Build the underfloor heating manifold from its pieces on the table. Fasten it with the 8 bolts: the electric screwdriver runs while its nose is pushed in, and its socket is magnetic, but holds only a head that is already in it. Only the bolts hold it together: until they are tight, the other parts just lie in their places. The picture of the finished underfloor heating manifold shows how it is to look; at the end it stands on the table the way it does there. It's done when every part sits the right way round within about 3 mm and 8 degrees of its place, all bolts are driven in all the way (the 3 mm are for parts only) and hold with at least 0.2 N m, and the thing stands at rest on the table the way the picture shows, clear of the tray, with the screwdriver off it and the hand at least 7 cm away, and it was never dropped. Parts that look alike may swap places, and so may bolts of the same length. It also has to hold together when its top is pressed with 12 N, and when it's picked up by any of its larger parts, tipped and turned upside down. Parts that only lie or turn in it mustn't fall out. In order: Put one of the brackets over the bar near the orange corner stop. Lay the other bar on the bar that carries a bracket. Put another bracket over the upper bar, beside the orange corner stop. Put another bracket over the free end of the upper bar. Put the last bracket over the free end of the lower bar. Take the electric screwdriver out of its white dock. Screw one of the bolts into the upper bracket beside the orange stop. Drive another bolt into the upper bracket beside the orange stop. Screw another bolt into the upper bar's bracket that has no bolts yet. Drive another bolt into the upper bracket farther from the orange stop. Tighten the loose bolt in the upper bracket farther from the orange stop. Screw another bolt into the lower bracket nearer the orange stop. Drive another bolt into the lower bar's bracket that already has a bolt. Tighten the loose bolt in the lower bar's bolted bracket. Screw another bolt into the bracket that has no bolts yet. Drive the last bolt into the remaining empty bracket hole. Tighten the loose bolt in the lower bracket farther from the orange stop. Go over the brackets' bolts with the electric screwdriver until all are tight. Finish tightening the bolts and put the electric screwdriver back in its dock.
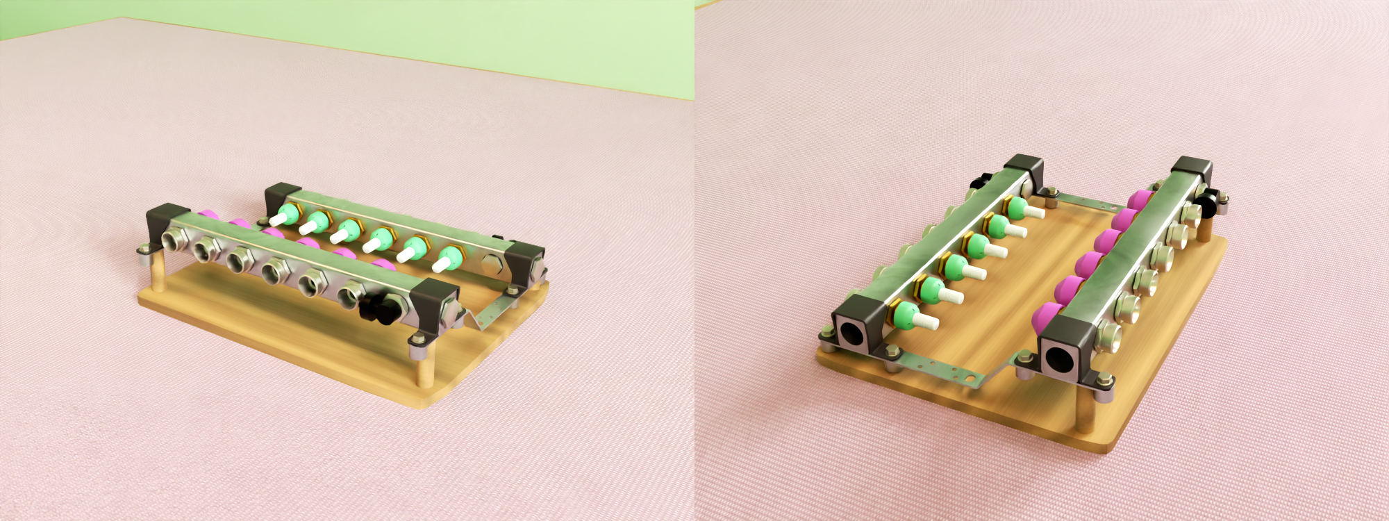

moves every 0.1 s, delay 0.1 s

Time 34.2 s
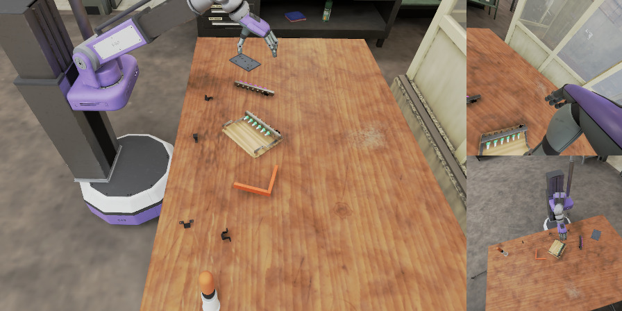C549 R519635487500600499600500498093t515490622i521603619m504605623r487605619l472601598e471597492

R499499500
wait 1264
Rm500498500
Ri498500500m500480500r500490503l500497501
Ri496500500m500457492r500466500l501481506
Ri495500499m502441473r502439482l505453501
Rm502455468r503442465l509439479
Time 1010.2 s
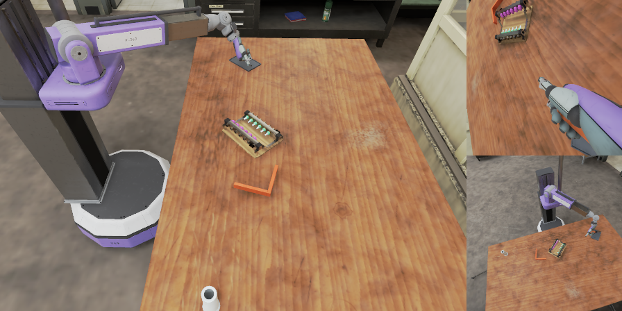C549 R527698582596527494474581447000t565595580i522530563m505529565r489529568l472537572e465660587

hold
hold
hold
hold
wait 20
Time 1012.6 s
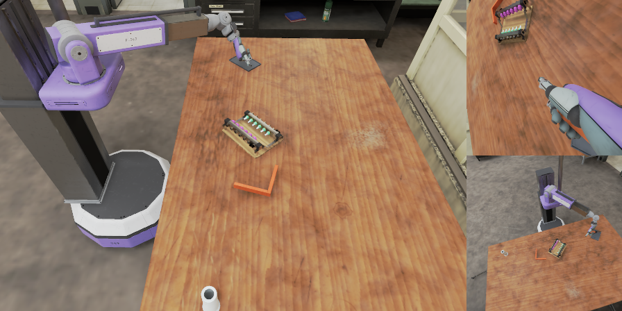C549 R527698582596527494474581447000t565595580i522530563m505529565r489529568l472537572e465660587

hold
hold
hold
hold
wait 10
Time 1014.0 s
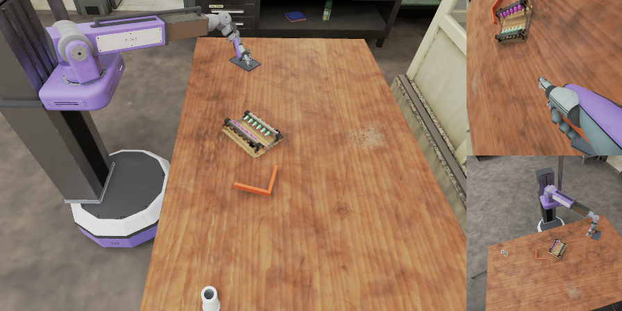C549 R527698582596527494474581447000t565595580i522530563m505529565r489529568l472537572e465660587

hold
hold
hold
hold
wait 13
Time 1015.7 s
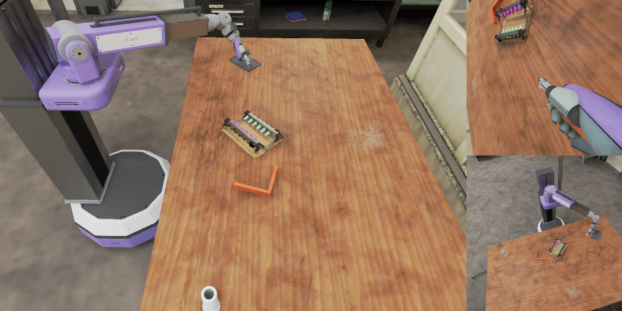C549 R527698582596527494474581447000t565595580i522530563m505529565r489529568l472537572e465660587

hold
hold
hold
hold
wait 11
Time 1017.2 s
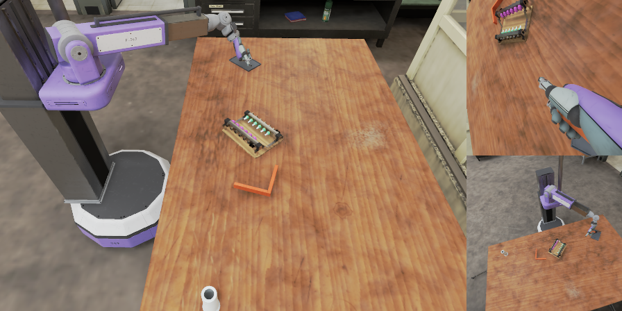C549 R527698582596527494474581447000t565595580i522530563m505529565r489529568l472537572e465660587

hold
hold
hold
hold
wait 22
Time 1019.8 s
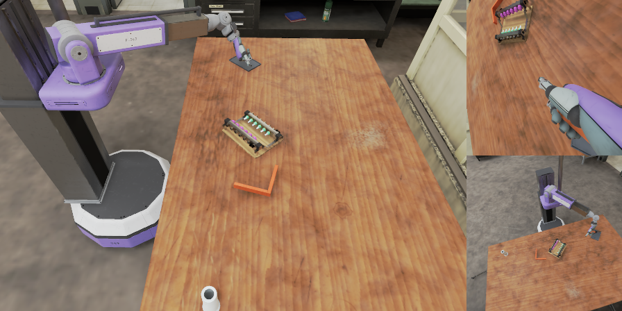C549 R527698582596527494474581447000t565595580i522530563m505529565r489529568l472537572e465660587

hold
hold
hold
hold
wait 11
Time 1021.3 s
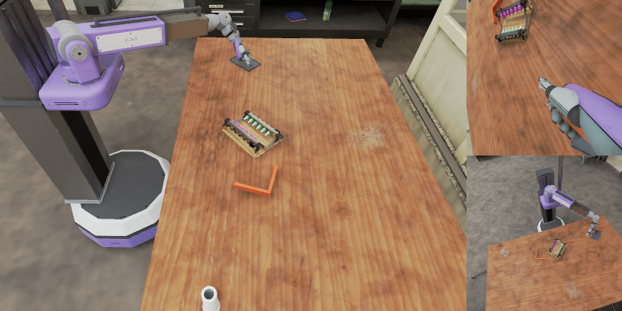C549 R527698582596527494474581447000t565595580i522530563m505529565r489529568l472537572e465660587

hold
hold
hold
hold
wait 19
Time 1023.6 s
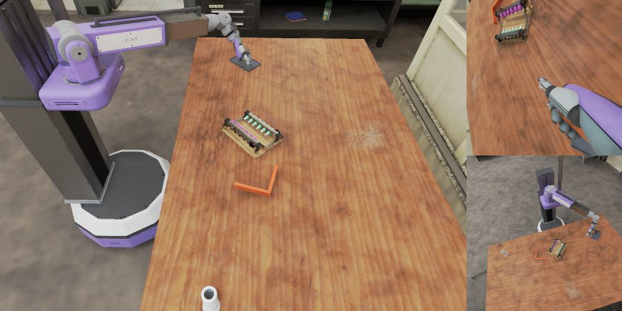C549 R527698582596527494474581447000t565595580i522530563m505529565r489529568l472537572e465660587

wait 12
R498498498
R496498495503502501500
R491498490506505502500
R486498483509509502500
R482498477511512503500
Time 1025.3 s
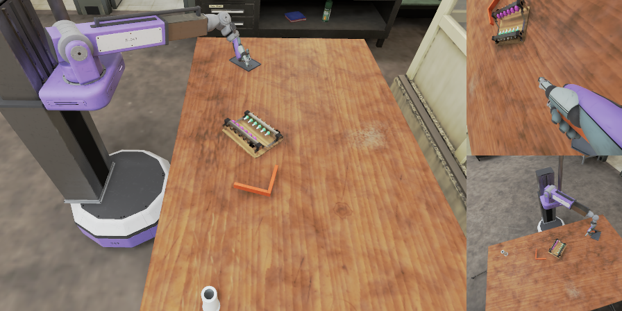C549 R524698578595529490470584455000t565595580i522530563m505529565r489529568l472537572e463658584

R479499474512513503500
R477499473513514503500
R476501474514515503500
R476502475514515504500
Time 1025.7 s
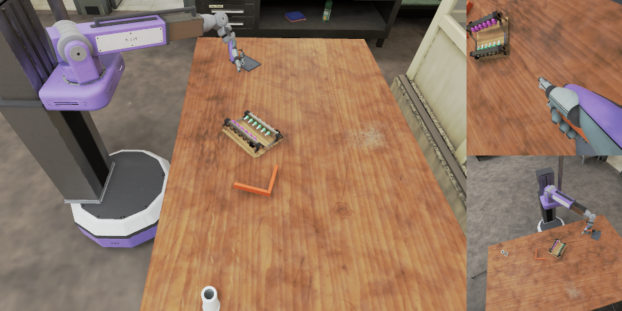C549 R516698568592533479462588473000t565595580i522530563m505529565r489529568l472537572e459654575

R476503477513515504500
R475503480513515504500
R475504482513516504500
R475506484513516504500
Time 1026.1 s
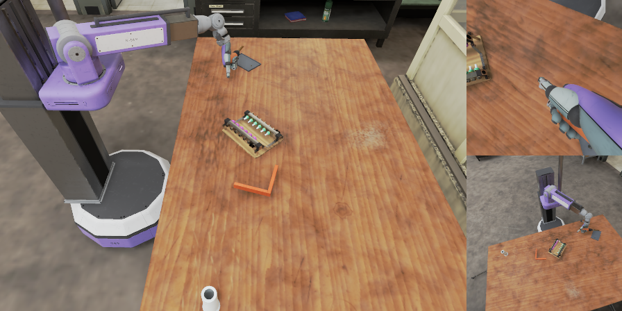C549 R505701558583544465454589502000t565595580i522530563m505529565r489529568l472537572e455652566

R475509488513515503500
R475510490513515503500
R475510491513516504500
R475510492512516504500
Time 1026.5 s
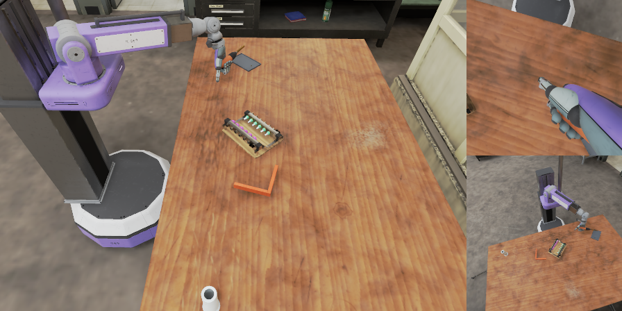C549 R494706554572554457454584527000t565595580i522530563m505529565r489529568l472537572e451652559

R475510495512516504500
R476509498512515504500
R478508500512515505500
R480507502513516505500
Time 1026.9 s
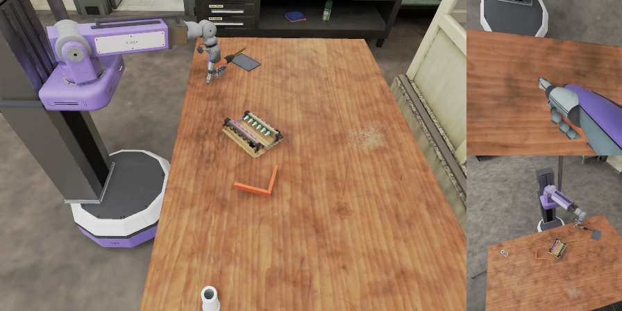C549 R485710552561563452457577547000t565595580i522530563m505529565r489529568l472537572e446653554

R482505504513516504500
R483503506512516504500
R485502508511515505500
R487502509512515505500
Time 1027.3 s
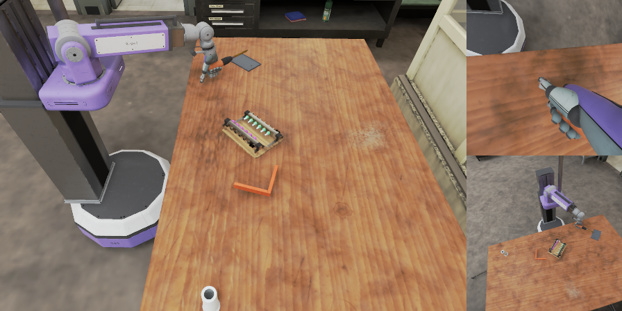C549 R477713555543576451467564569000t565595580i522530563m505529565r489529568l472537572e445653551

R488500509512516504500
R489498509512516504500
R490496510511516505500
R491495511512515506500
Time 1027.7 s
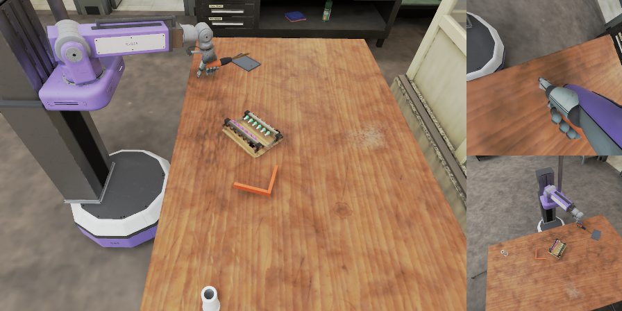C549 R472714559529584454479552583000t565595580i522530563m505529565r489529568l472537572e444653549

R493493512512515505500
R495491512511515505500
R496489512511516505500
R497488511511515506500
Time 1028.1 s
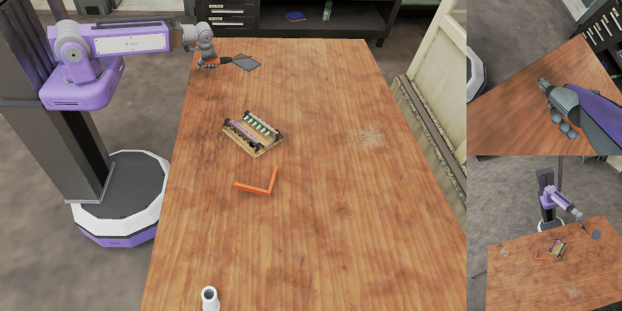C549 R469712564513592463494538592000t565595580i522530563m505529565r489529568l472537572e445651547

R498487511512515506500
R499485510511515506500
R501483508511515506500
R502482506511515506500
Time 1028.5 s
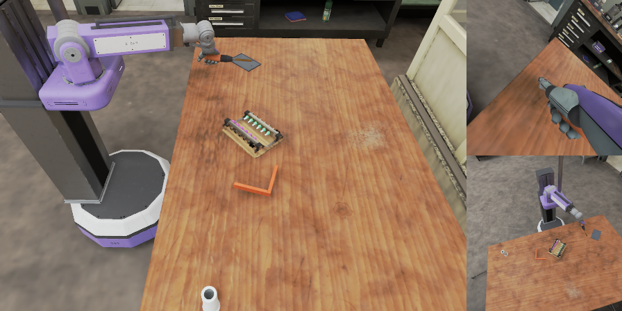C549 R468707570497597477512524596000t565595580i522530563m505529565r489529568l472537572e447648544

R504481505512515506500
R504479504512514506500
R505478503511514506500
R505476501511514507500
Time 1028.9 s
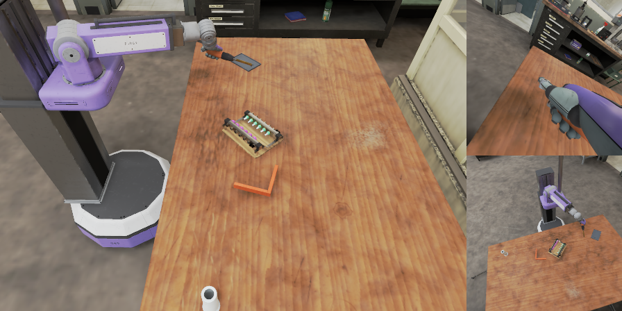C549 R469699573484599495531510595000t565595580i522530563m505529565r489529568l472537572e448645539

R506475500512514507500
R507474497512513507500
R508474495512513507500
R509474493512513508500t495503499
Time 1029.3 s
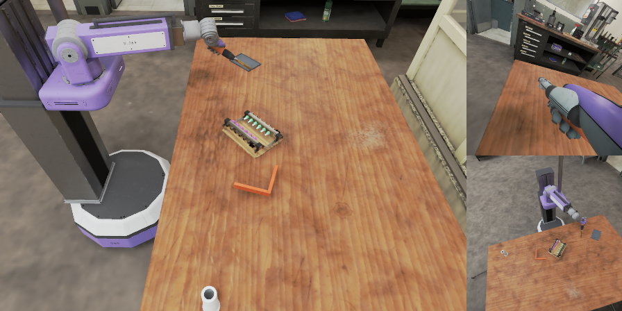C549 R471689573474595515548500588000t565595580i522530563m505528565r489529568l472537572e450641532

R510473491512513508500t493503499
R510473489512513508500t494503499
R511472486512513508500t495502499
R512472484512512508500
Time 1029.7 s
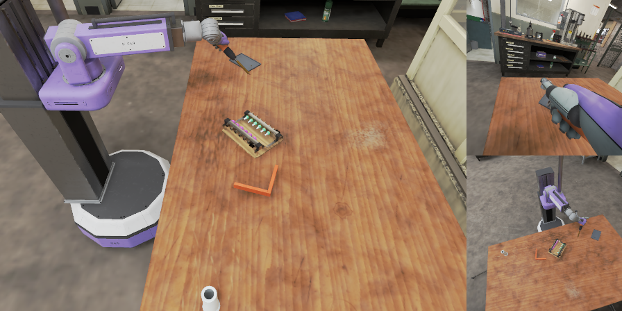C549 R475679571467587536564492576000t559598579i522530563m505528565r489529568l472537572e452638523

R514472482512511508500
R516473480513511508500
R516475477513511508500
R517476473513511508500m500502492
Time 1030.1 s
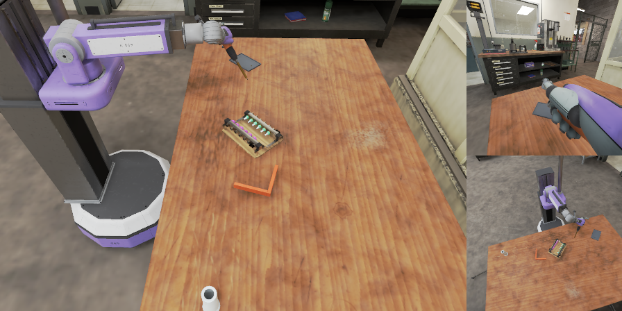C549 R482667564465574557577488563000t556599578i522530563m505528565r489529568l472537572e455636513

R518477470514511508500
R519478469514510508500
R519480466514510509500
R518483464514509508500
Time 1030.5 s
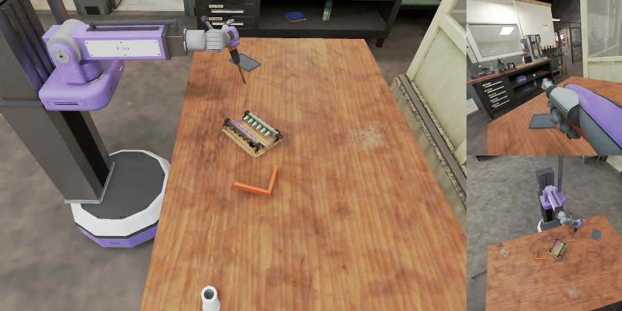C549 R490658553466556575587488548000t556599578i522530563m505528565r489529568l472537572e459636499

R518488461515509508500
R518494458515508508500
R518500456515508508500
R518503456515507508500
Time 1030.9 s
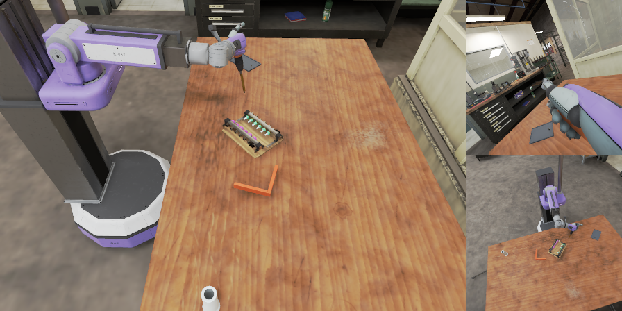C549 R498653537470534589593490535000t556599578i522530563m505528565r489529568l472537572e463643484

R517505455515507508500
R516507456515507508500
R514508460513506507500
R510509470510505505500
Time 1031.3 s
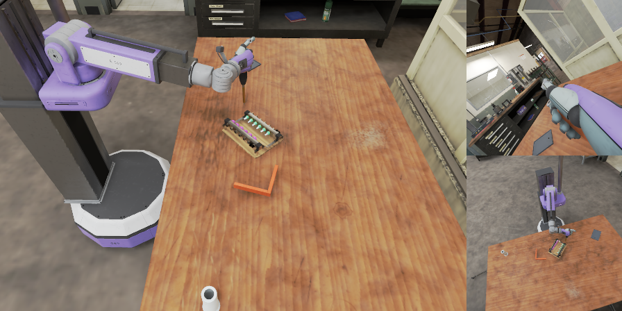C549 R505655520477510597597495523000t556599578i522530563m505528565r489529568l472537572e467653470

R504510485
R499509497
R498505501
hold
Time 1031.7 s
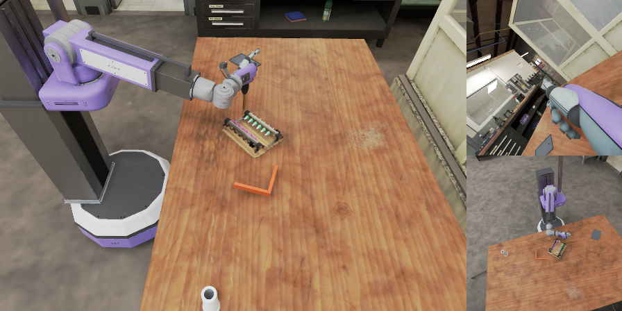C549 R507659514480503598598497520000t556599578i522530563m505528565r489529568l472537572e467658467

R499499500498500499500
hold
hold
hold
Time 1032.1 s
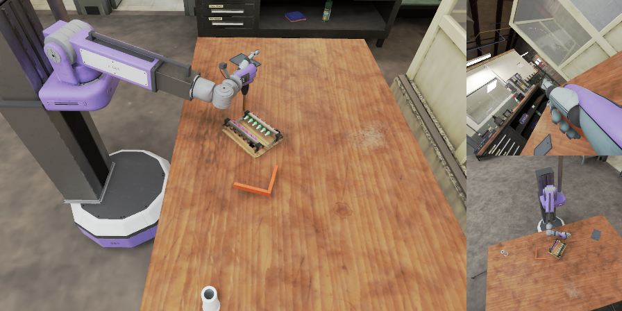C549 R507659514480504598598496520000t556599578i522530563m505528565r489529568l472537572e467658467

hold
hold
hold
hold
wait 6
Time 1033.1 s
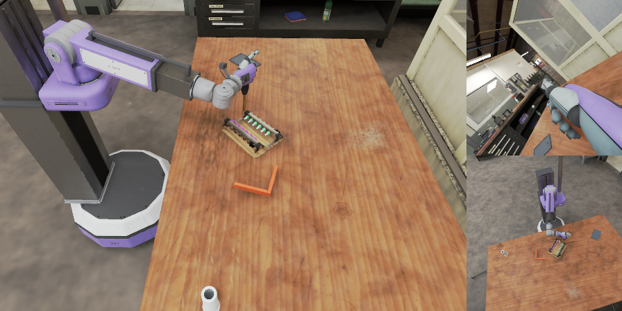C549 R507659514480504598598496520000t556599578i522530563m505528565r489529568l472537572e467658467

hold
hold
hold
hold
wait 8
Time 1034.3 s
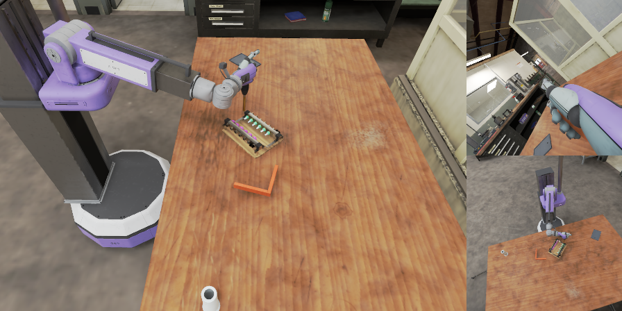C549 R507659514480504598598496520000t556599578i522530563m505528565r489529568l472537572e467658467

hold
hold
hold
hold
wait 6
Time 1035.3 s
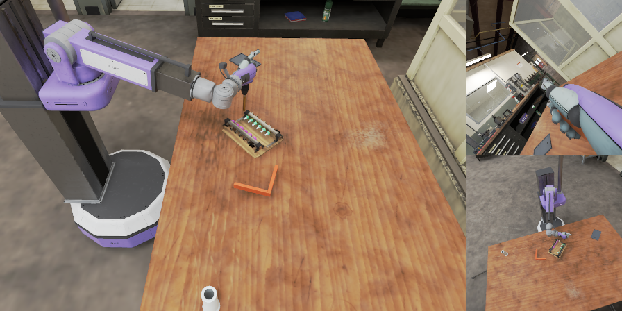C549 R507659514480504598598496520000t556599578i522530563m505528565r489529568l472537572e467658467

hold
hold
hold
hold
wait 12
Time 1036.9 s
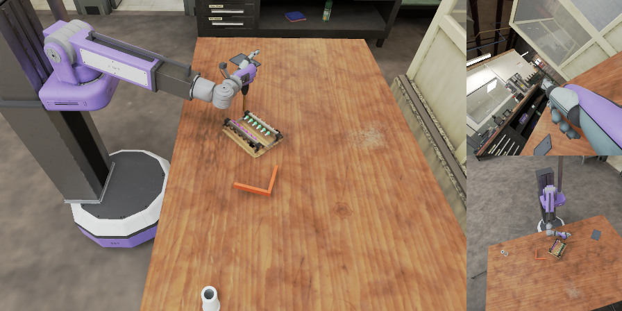C549 R507659514480504598598496520000t556599578i522530563m505528565r489529568l472537572e467658467

hold
hold
hold
hold
R499501499
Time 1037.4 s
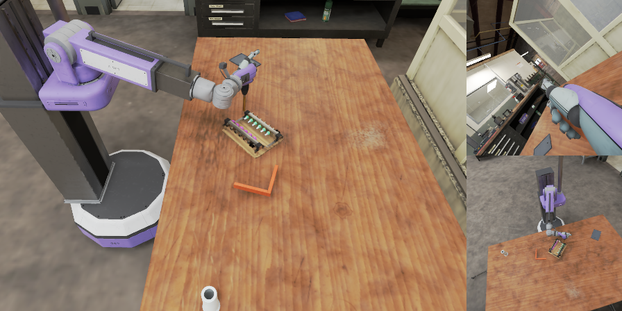C549 R507659514480504598598496520000t556599578i522530563m505528565r489529568l472537572e467658467

R498505499
R498508499
R498510499
R499509499
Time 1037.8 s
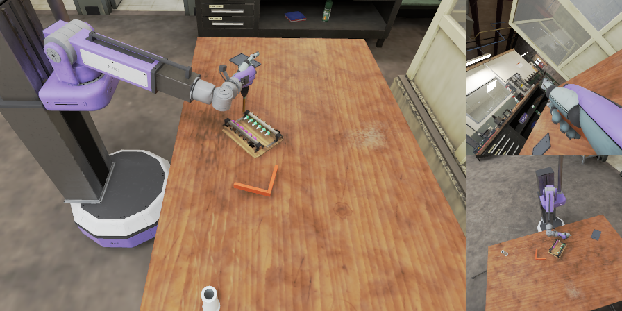C549 R507663514480504598598496520000t556599578i522530563m505528565r489529568l472537572e466661467

R499507499
hold
R499500500
hold
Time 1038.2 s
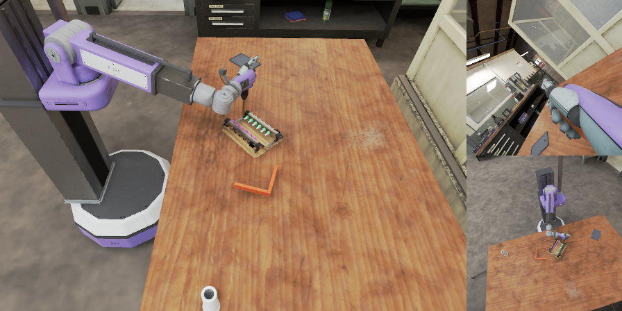C549 R507665514480504598598496520000t556599578i522530563m505528565r489529568l472537572e467663467

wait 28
R499501499
R499502499
hold
R499500500
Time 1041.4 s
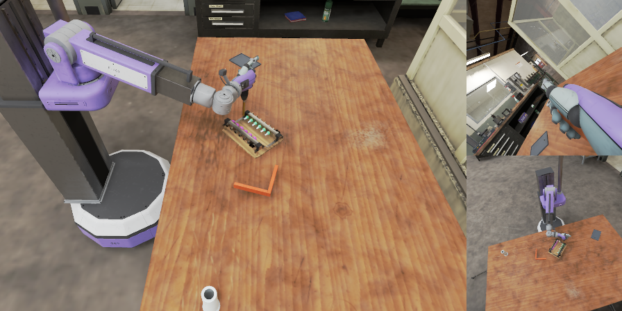C549 R507666514480504598598496520000t556599578i522530563m505528565r489529568l472537572e467663467

hold
R499500500
R499500500
R499500500
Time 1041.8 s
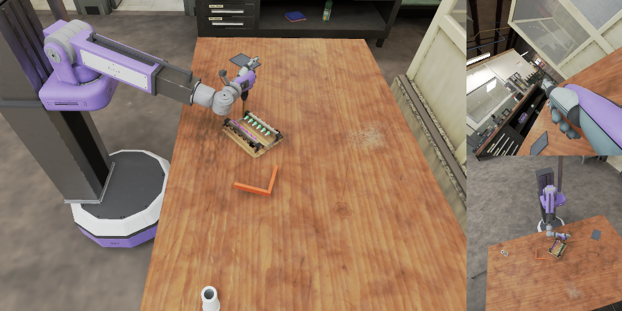C549 R507666514480504598598496520000t556599578i522530563m505528565r489529568l472537572e467664467

R499500500
R499500500
R499501500
R499501500
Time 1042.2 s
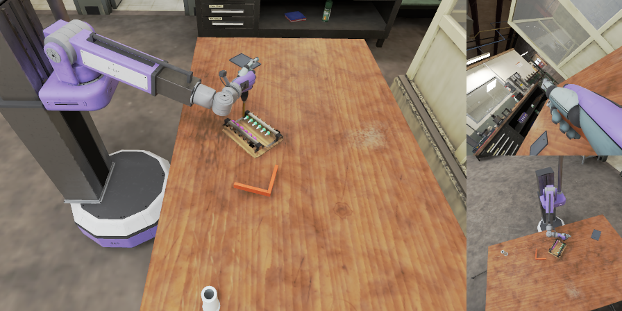C549 R507667514480504598598496520000t556599578i522530563m505528565r489529568l472537572e467664467

R499499500
hold
hold
hold
hold
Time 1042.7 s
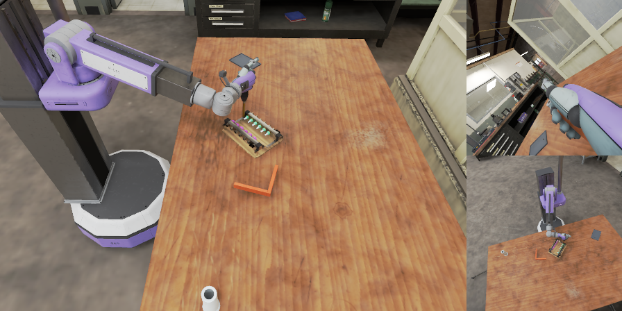C549 R507667514480504598598496520000t556599578i522530563m505528564r489529568l472537572e467664467

hold
hold
hold
hold
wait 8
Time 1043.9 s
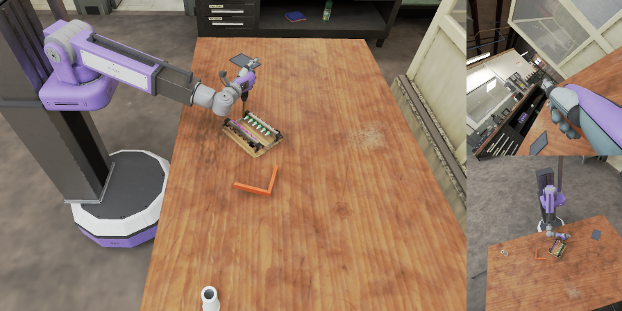C549 R507667514480504598598496520000t556599578i522530563m505528564r489529568l472537572e467664467

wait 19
R499498500
hold
hold
R499499500
R499500500
R499501499500500500500
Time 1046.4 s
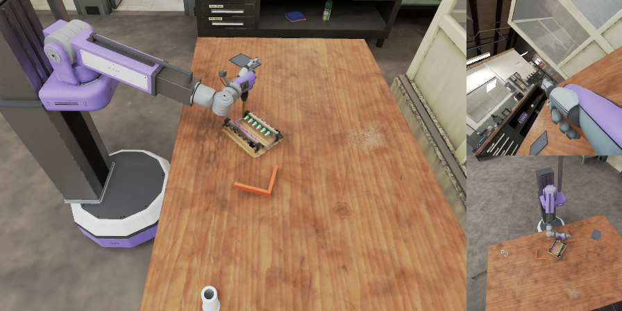C549 R507667514480504598598496520000t556599578i522530563m505528564r489529568l472537572e467664467

R499502499501500500500
R500504500
R500504500
hold
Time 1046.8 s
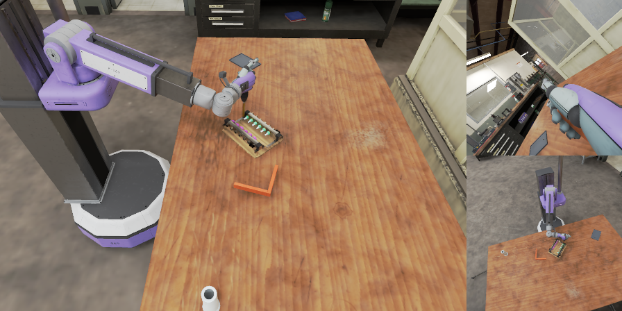C549 R507668514480504598598496520000t556599578i522530563m505528564r489529568l473537572e467665467

hold
R500502500502500501500t502499501
Rt505498501
Rt507497501
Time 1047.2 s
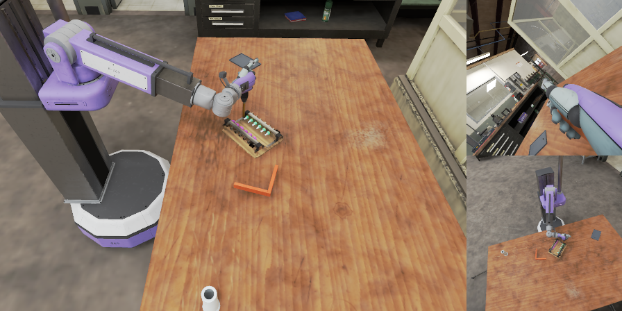C549 R507668514480504598598496520000t558598579i522530563m505528564r489529568l473537572e467665467

R499502500t506497501
hold
hold
hold
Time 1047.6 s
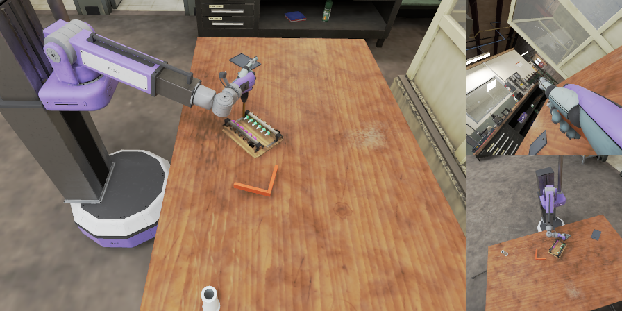C549 R507668514480504598598496520000t564596580i522530563m505528564r489529568l473537572e467665467

hold
hold
R500501500501499500500
R499499500500498500500
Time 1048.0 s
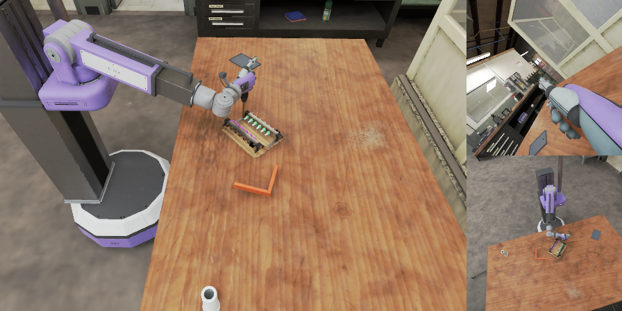C549 R507668514479505598598496521000t564595580i522530563m505528564r489529568l473537572e467665467

R498497500500498500500
R498496499500498500500
R499496499
R499496499501499500500
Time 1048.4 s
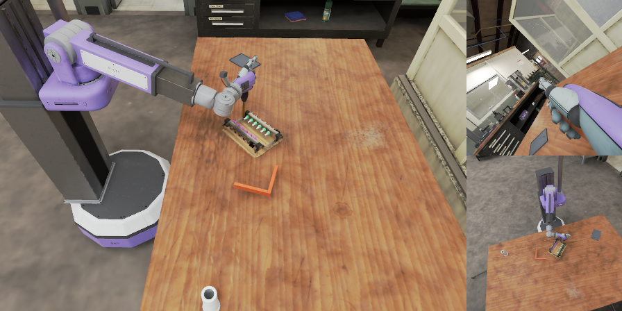C549 R507667514477504597597496523000t564595580i522530563m505528564r489529568l472537572e468665466

R499495500500499500500
R499496500
R499497500
hold
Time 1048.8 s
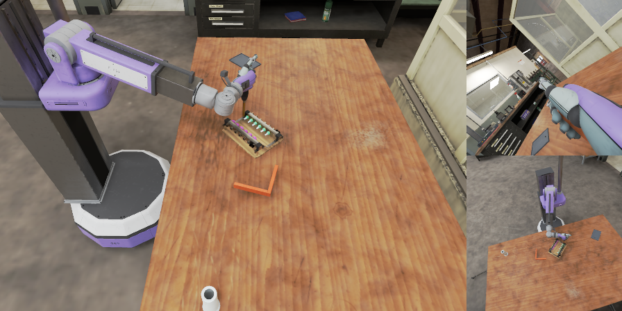C549 R507666514476504597597496524000t564595580i522530563m505528564r489529568l472537572e468664466

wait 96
R499498499
R499494500
R499488501
R500480504
R501475509
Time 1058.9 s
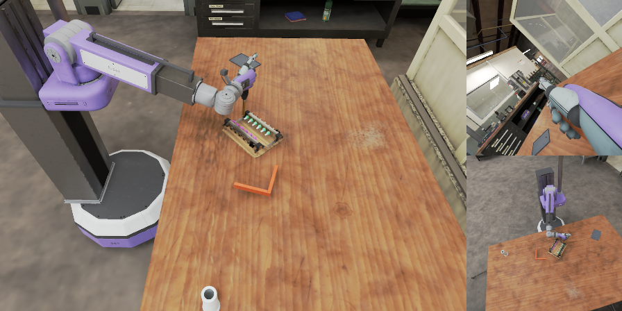C549 R507662515476504597597496524000t564595580i522530563m505528564r489529568l472537572e468660467

R503479525
R505487542
R507492550
R508494552499500500500
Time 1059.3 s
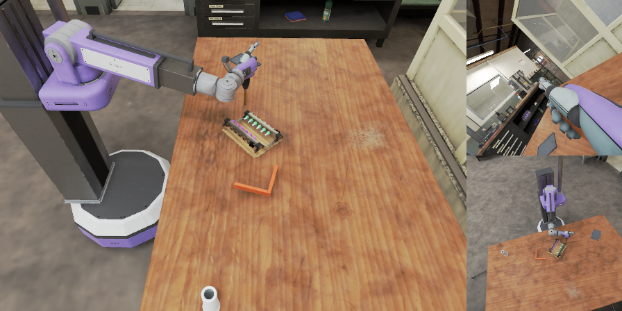C549 R509656529476504597597496524000t564595580i522530563m505528564r489529568l472537572e470655479

R507496553499499500500
R506499554
R506500554
R507501553
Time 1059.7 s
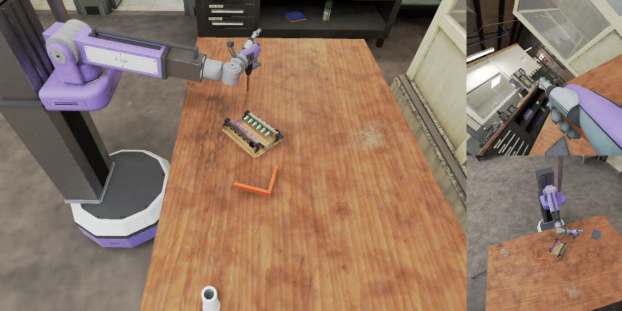C549 R511656549474505597597497526000t564595580i522530563m505528564r489529568l472537572e473655497

R506501552
R506502553499500500500
R505502554
R505501555
